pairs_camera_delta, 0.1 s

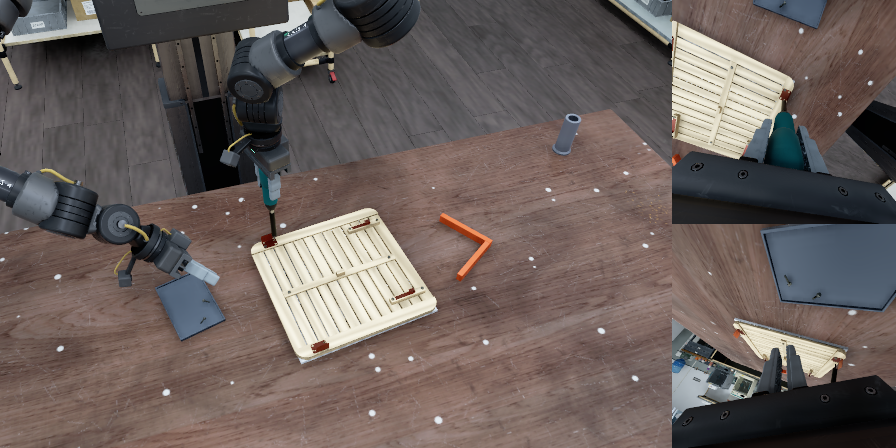R -244 103 1127, 70 49 52, -46 -25 85, 9. L -136 -74 1173, -1 67 74, -58 -61 54, 34. Base. Camera 1007, 1 -67 -74

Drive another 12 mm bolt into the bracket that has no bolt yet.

R: position x=-9 y=+8 z=+14 rotation rx=+13.2 ry=+4.2 rz=+11.5 grip=+1 | L: position x=+0 y=-1 z=-1 grip=-34 | base forward=+0 left=+0 turn_left=+0.0
